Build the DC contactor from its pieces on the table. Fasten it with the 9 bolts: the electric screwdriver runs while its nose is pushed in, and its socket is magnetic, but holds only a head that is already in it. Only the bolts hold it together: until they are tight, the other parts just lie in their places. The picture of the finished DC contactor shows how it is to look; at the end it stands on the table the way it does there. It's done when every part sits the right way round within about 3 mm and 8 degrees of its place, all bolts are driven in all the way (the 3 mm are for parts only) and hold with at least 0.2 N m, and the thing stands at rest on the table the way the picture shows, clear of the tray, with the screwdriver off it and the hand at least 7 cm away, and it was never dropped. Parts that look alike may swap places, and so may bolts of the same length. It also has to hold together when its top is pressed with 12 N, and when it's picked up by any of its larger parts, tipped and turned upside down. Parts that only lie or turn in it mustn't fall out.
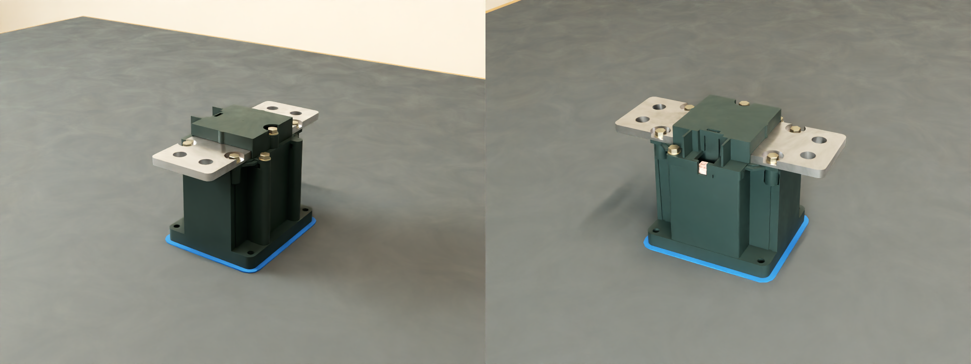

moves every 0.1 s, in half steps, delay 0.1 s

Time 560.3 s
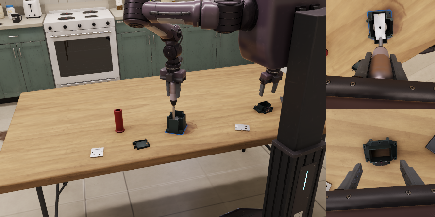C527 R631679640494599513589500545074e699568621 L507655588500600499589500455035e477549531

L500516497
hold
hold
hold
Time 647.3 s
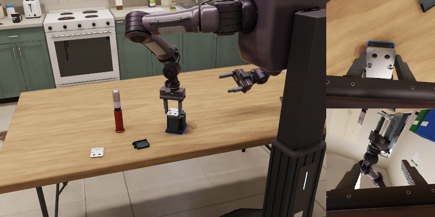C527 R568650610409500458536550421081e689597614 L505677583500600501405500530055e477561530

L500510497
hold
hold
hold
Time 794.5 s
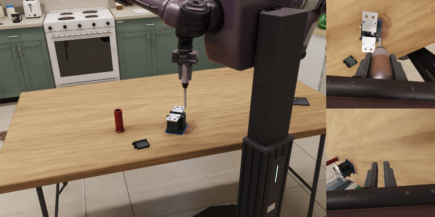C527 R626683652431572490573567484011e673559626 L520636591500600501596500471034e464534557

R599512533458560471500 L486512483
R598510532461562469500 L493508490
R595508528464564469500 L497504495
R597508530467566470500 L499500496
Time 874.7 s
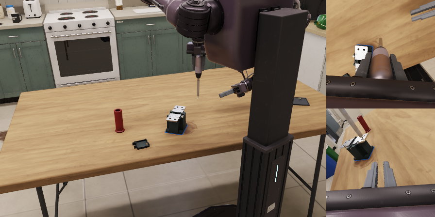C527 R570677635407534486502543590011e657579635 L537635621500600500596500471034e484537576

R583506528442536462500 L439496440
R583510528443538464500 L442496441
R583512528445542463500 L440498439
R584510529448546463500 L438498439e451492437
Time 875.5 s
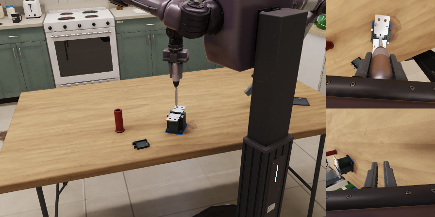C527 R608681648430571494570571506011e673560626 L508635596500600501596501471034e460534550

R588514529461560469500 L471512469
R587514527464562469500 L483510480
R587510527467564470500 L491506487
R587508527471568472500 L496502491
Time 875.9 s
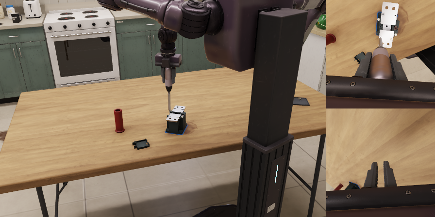C527 R627685655446584498575547452011e675556623 L501638589500600501596500471034e455536541

R589506526473570472500
R587506527477570474500
R585506528482570474500 L499498498
R586506525484572474500
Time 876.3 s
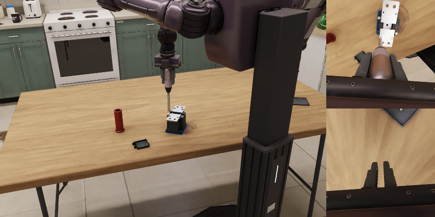C527 R647686661465594503544519412011e676554621 L501639588500600501596500471034e455536540

R583504525488574476500
R583504525494574477500
R584506526497576478500
R582506526501572480500
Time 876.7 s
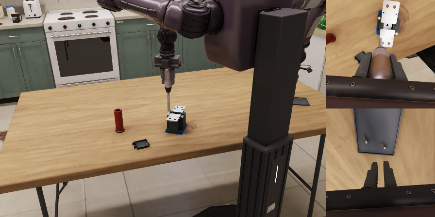C527 R666688667486599508491506401011e676554622 L501639589500600501596500471034e455536540

R578508524503568481500
R566512517503556483500
R551518513504542488500
R533524506504528492500
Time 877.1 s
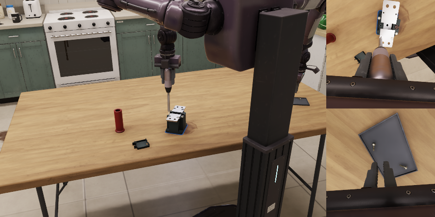C527 R683691673505599510445511417011e674557624 L501639588500600501596500471034e455536540

R517526500502514496500e479524522
R506520498
R498512501502502499500
hold
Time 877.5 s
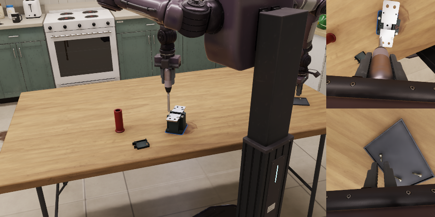C527 R688696674510599511435515426011e670562628 L501639589500600501596500471034e454536541

hold
hold
hold
hold
hold
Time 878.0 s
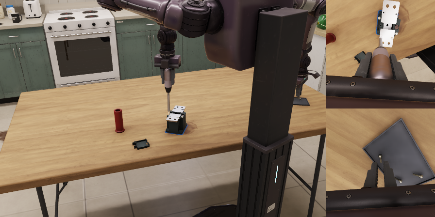C527 R688697674510599511434515426011e670563628 L501639589500600501596500471034e454536541

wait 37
R500502500 L500498497
R500508500500498500500 L502502496
R501512502 L502506496
R501516502 L502508496
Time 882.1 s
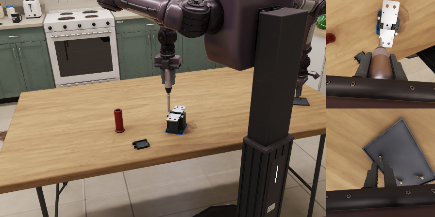C527 R688699674510599511435515426011e669564629 L501639588500600501596500471034e455536541

R500516500 L502508496
R500512497501500502489 L500508497
R500506497 L500504497
L499502496
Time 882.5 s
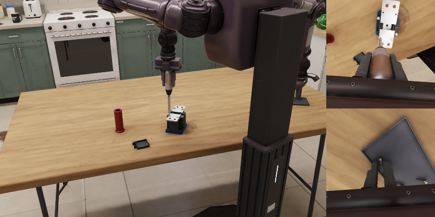C527 R689702675510599511435515426011e667567630 L501642588500600501596500471034e455538542

hold
L500500497
hold
L500500497
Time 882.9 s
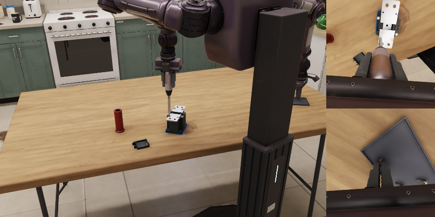C527 R689702675510599511435515426003e667567630 L501642588500600501596500471034e455538542

L500500497
L500500497
hold
hold
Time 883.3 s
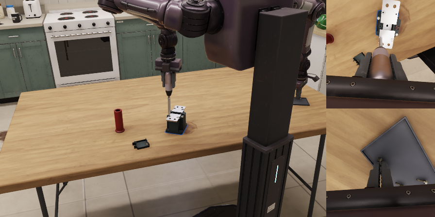C527 R689702675510599511435515426003e667567630 L501643588500600501596501471034e455538542

hold
hold
hold
hold
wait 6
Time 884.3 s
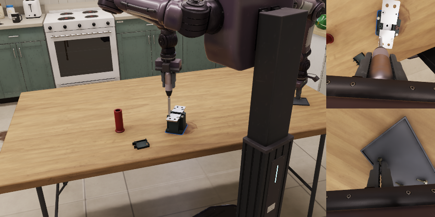C527 R689702675510599511435515426003e667567630 L501643588500600501596501471034e455538542

hold
hold
hold
hold
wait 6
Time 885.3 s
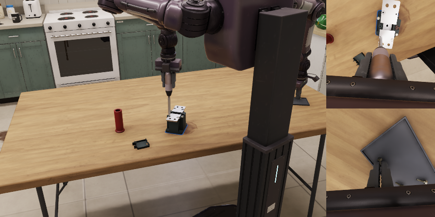C527 R689702675510599511435515426003e667567630 L501643588500600501596501471034e455538542

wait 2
L500498497
L500502497
L500506497
L500506497
L500504497500500497500
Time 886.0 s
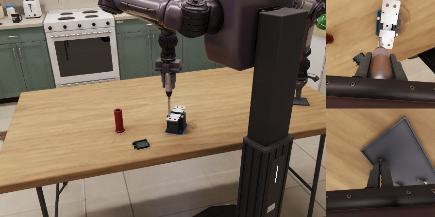C527 R689702675510599511435515426003e667567630 L501644588500600501596501471034e455539543

L500504497
L500504497
R500500497
hold
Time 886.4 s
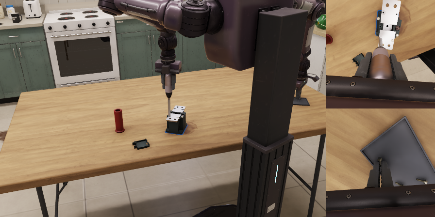C527 R688702675510599511435515426003e667567630 L501645588500600501596500471034e455540543

hold
hold
Le488548486
R500498497 L500502497
R499494496 L499504496
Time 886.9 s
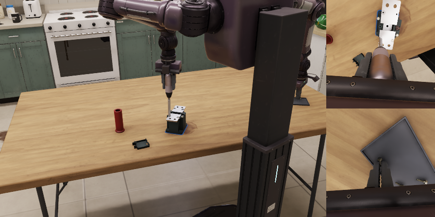C527 R689702675510599511435515426003e667567630 L501645588500600501596501471034e454544542

R499486496
R499474498500498500500
R492464496500494500500
R481460491498484504500 L500504497
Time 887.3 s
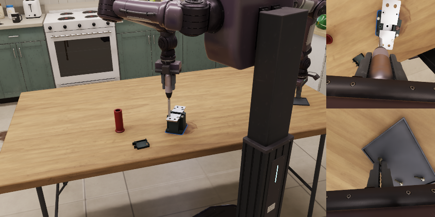C527 R688699674510599511436515425003e668565630 L501645588500600501596500471034e453546541

R465462485499472508500
R449470479496458512500
R433478474496444515500
R422484469498434518500
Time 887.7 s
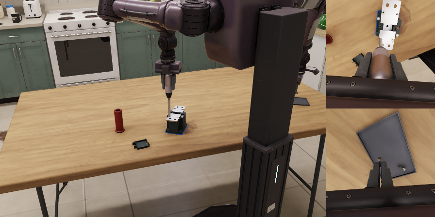C527 R679691671500599511457509410003e673557625 L501646588500600501596500471034e453546541

R415488469500430522500
R413492470504428524500 L502504496
R412494469509426523500
R412492469512428524500
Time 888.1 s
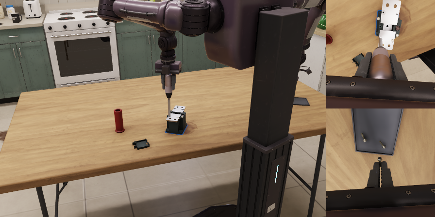C527 R660689665479597507508509401003e675554623 L501646588500600501596500471034e453546541

R413490470516430526500
R411488470518430526500
R407486472524430527500
R407486472527432528500
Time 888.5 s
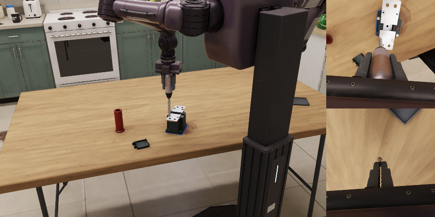C527 R640687659458591501555527421003e675555623 L501646588500600501596501471034e453546541

R411486470529436528500
R412484469533438530500 L500504497
R413484466536440531500
R415486466539442531500
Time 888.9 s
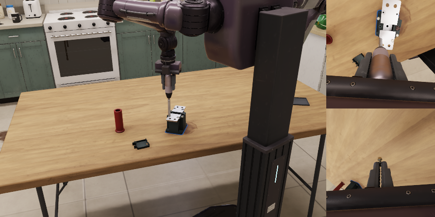C527 R620684653439579497575556465003e673557625 L501646589500600501596500471034e453546541

R415488466542444532500
R414486465546448534500e478528520
R413486466548450534500
R415482469551454535500
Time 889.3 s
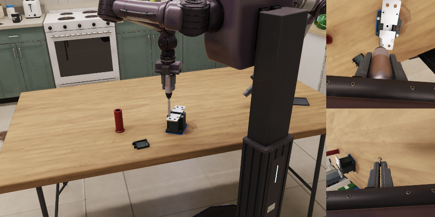C527 R601682646424564492562576519003e670562628 L501646589500600501596500471034e453546541

R417482468551458535500
R417482468554460535500
R417482468557462536500
R419484471558468538500
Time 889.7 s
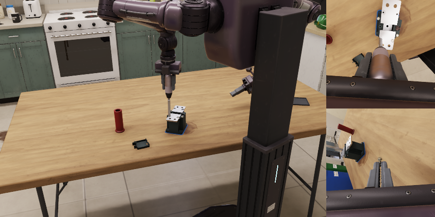C527 R582678639412546488528570566003e664570632 L501646588500600501596500471034e453546541

R418486474559470539500e450554516
R416486471561474538500
R415486466561478538500
R424490468553484534500 L502504496
